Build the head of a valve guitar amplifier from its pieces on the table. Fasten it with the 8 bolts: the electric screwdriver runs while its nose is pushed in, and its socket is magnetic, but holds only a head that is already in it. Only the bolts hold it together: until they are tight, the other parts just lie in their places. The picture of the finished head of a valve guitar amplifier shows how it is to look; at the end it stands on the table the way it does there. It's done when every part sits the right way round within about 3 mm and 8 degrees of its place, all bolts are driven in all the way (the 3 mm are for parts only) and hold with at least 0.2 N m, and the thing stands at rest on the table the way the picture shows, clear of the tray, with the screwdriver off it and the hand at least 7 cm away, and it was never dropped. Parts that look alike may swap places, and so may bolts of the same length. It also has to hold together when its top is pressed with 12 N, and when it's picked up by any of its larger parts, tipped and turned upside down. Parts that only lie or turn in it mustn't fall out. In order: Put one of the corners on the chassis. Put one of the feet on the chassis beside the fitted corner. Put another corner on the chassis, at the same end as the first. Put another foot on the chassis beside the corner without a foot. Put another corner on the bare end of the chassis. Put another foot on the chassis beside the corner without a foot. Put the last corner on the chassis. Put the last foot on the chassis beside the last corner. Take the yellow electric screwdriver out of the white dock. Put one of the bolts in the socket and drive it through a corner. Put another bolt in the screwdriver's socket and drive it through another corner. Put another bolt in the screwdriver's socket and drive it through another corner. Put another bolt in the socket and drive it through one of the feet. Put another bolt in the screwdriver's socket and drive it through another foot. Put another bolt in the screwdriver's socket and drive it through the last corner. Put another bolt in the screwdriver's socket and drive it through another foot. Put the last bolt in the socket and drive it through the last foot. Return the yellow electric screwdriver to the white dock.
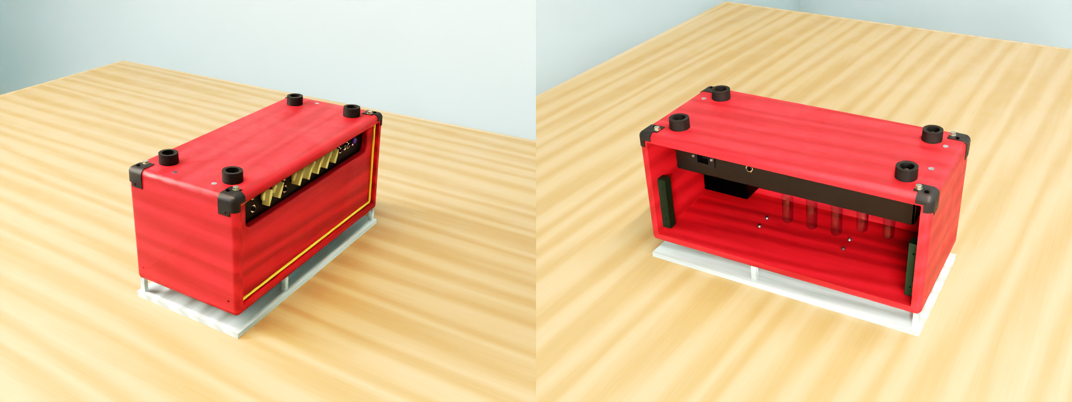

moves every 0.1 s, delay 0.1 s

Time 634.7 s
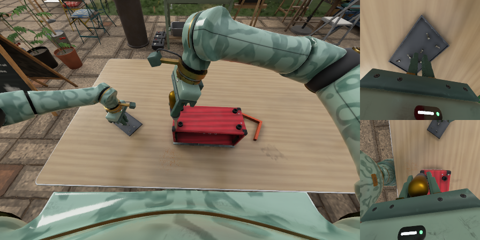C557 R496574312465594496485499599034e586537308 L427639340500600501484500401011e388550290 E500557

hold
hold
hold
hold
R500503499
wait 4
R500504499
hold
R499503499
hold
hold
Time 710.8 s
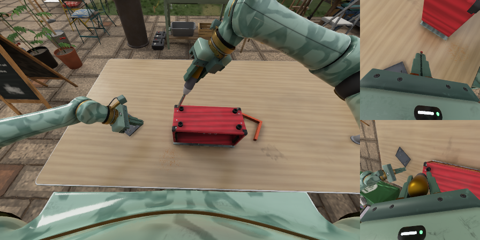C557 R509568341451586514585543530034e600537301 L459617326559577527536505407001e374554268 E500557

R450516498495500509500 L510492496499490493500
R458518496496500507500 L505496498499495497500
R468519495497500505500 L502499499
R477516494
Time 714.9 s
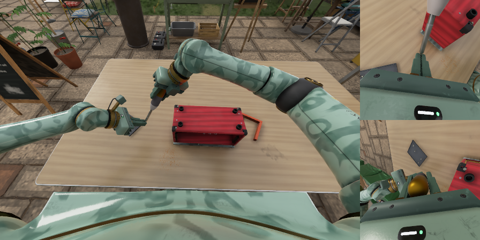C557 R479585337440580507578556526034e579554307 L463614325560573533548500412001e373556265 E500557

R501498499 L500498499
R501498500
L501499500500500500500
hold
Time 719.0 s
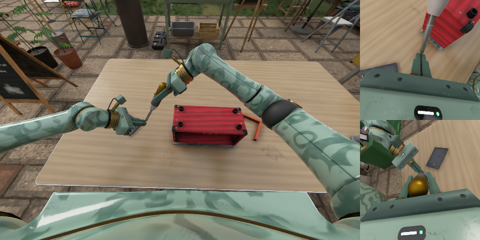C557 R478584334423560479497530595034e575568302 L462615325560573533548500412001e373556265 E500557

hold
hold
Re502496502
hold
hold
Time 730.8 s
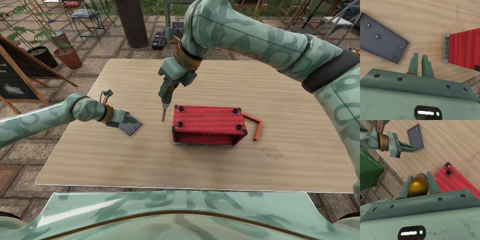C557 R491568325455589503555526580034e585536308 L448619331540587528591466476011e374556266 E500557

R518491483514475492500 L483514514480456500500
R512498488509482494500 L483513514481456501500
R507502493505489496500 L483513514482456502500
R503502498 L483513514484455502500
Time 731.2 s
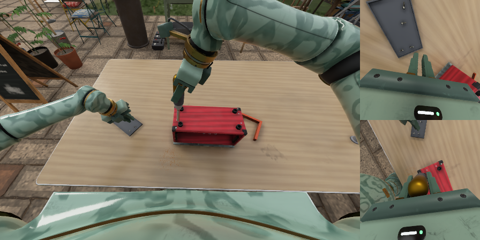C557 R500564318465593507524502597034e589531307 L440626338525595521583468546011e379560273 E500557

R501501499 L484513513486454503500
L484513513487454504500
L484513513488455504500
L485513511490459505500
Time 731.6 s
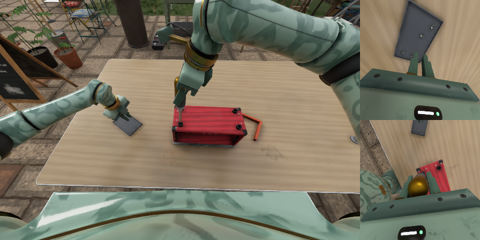C557 R500565317466594507520500598034e589531307 L433632344510599510535487593011e386564280 E500557

L489512509492466505500
L493509507495475504500
L496507504498484502500
L498505501499492501500
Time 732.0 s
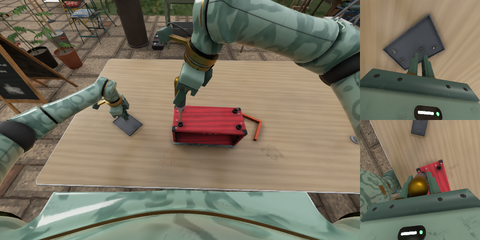C557 R500565317466594507520500598034e589531307 L428637348501600500484500599011e393567285 E500557

L499504500
hold
hold
hold
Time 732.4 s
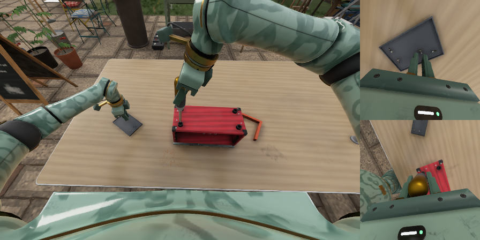C557 R500565317466594507520500598034e589531307 L428639349501600499477501597011e394568286 E500557

R500499500501500500500
hold
hold
hold
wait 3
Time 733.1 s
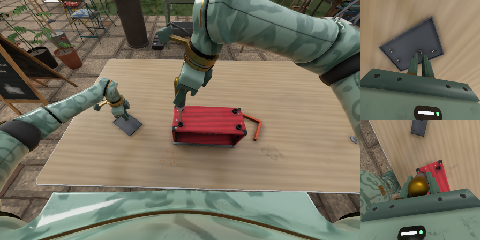C557 R500565317466594507520499598034e589531307 L428639349501600499477501597011e394568286 E500557

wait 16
R501501499
R501504498
R501507498
R501509499
R500507499
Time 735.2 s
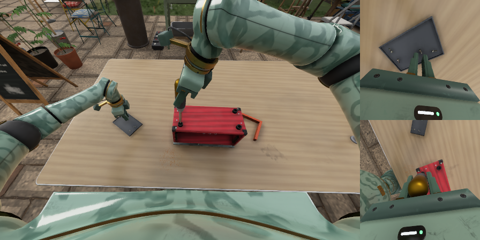C557 R501567317466594508520499598034e589532307 L428639349501600499477501597011e394568286 E500557

R499503499
hold
hold
hold
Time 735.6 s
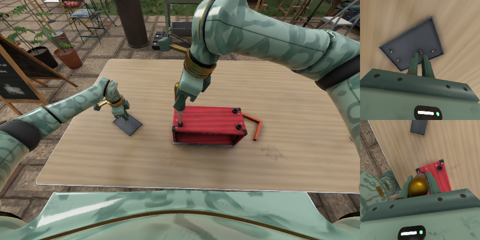C557 R500570317466594507520499598034e589534307 L428639349501600499477501597011e394568286 E500557

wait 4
R501500499
hold
R500501499
R500501499
R500501499
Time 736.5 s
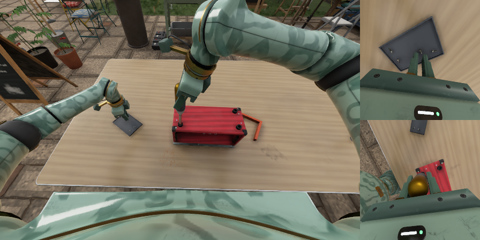C557 R500570317466594508520499598034e589534307 L428639349501600499477501597011e394568286 E500557

R500501499
R500502499
R500502499
R500502499
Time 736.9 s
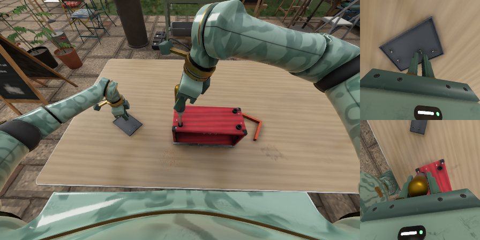C557 R500572317466594507520499598034e589535307 L428639349501600499477501597011e394568286 E500557

R500502499
R500499499
hold
hold
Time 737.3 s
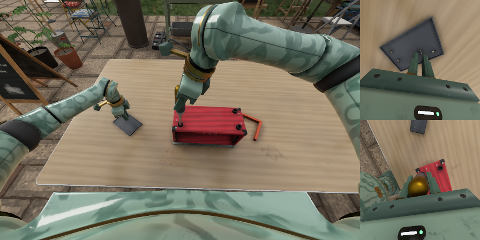C557 R500572317466594508520499598034e589536307 L428639349501600499477501597011e394568286 E500557

hold
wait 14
R500499500
hold
R499499500
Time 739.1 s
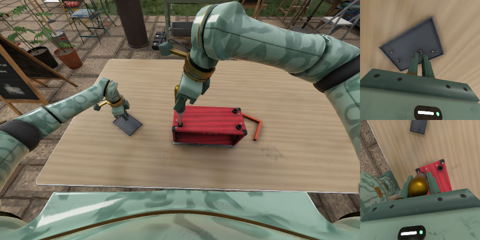C557 R500572317466594507520499598034e589536307 L428639349501600499477501597011e394568286 E500557

hold
hold
R500500498
R501500498
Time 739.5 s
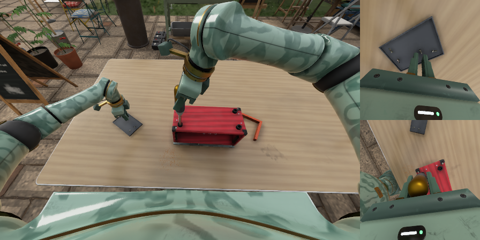C557 R500572317466594507520499598034e589535307 L428639349501600499477501597011e394568286 E500557

R502499499
hold
R500500500
hold
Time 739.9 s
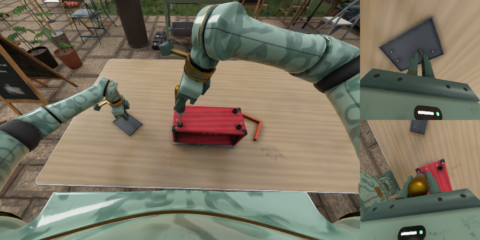C557 R500572317466594507520499598034e590536306 L428639349501600499477501597011e394568286 E500557

hold
hold
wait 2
Re503479499
hold
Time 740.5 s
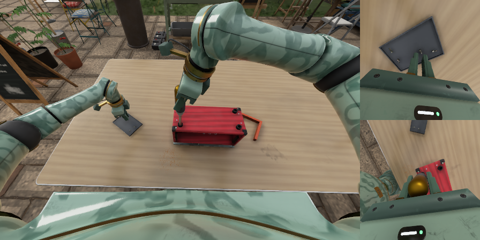C557 R500572317466594507520499598034e589535307 L428639349501600499477501597011e394568286 E500557

hold
hold
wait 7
R500499500
hold
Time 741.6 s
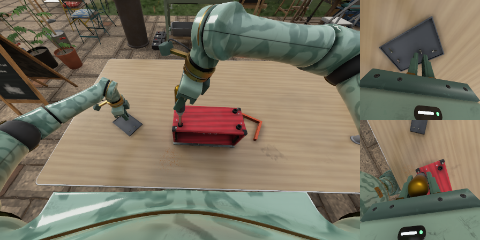C557 R500572317466594508520499598034e590530306 L428639349501600499477501597011e394568286 E500557

R500499501
hold
hold
R499499499
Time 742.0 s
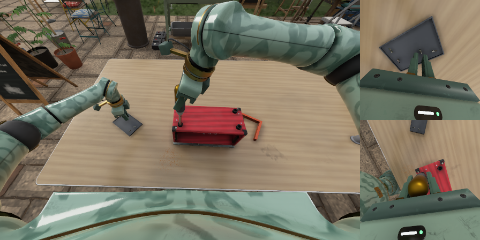C557 R500572317466594507520499598034e590530306 L428639349501600499477501597011e394568286 E500557

R499499498
R500499498
R501500498
R501500499
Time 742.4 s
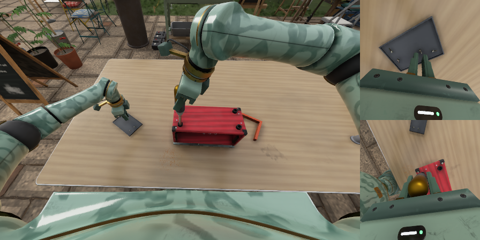C557 R500572317467594508520499598034e590530306 L428639349501600499477501597011e394568286 E500557

hold
R500499500
hold
hold
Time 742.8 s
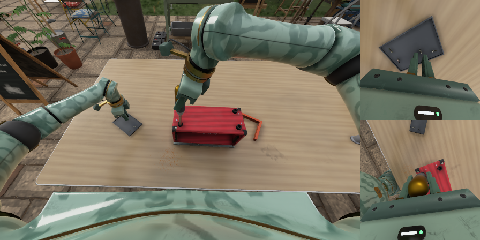C557 R500572317466594508520499598034e590530306 L428639349501600499477501597011e394568286 E500557

hold
hold
Re501485499
hold
hold
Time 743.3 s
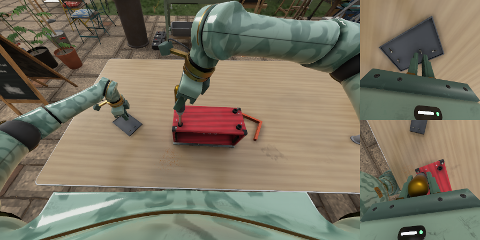C557 R500572317466594508520499598034e590528306 L428639349501600499478501597011e394568286 E500557

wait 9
R500500499
hold
R500501500
R500502500
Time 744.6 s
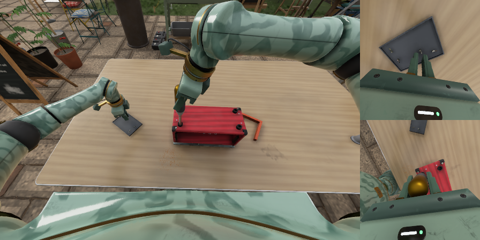C557 R500572317466594508520499598034e591526306 L428638349501600499477501597011e394568286 E500557

R500504500
R500505499
R501504500
R501504500
